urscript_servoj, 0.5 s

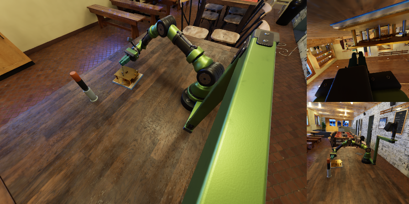R joints 15 65 -6 68 43 113 8, 544 39 87, 15 97 -21, -99 15 -1, 8. Camera 19 441 534, 30 -46 -83, -84 -55 0
servoj([0.2619, 1.1384, -0.1127, 1.1803, 0.7454, 1.9668, 0.1405])
rq_move(233)

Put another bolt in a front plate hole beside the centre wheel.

servoj([0.2650, 1.1547, -0.1097, 1.1762, 0.7460, 1.9617, 0.1309])
rq_move(255)
